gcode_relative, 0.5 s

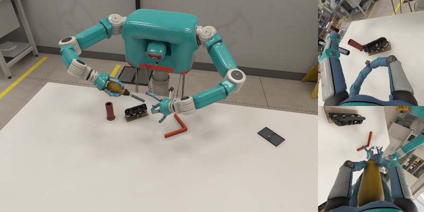R 493 -70 997, -25 80 -54, 13 58 80, 28, tips 0 -19 123, 21 0 122, 0 22 122, -21 0 122. L 450 84 891, -29 -82 -50, -94 34 0, 0, tips 0 6 111, 84 0 117, 0 -6 111, -84 0 117. Base. Camera 1302 339 1649, -74 -20 -64, -27 96 2

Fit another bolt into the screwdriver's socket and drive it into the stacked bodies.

T1 G91 G1 X0.0 Y0.0 Z0.0 A0.0 B0.0 C0.0 S13.2
